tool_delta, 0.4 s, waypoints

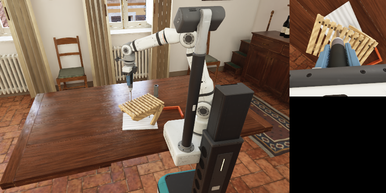R -98 556 1133, -1 100 0, 36 0 93, 31. Base. Camera 874, 0 50 86, 100 0 0

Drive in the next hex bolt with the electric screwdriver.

R500500503500499501470 B500500500
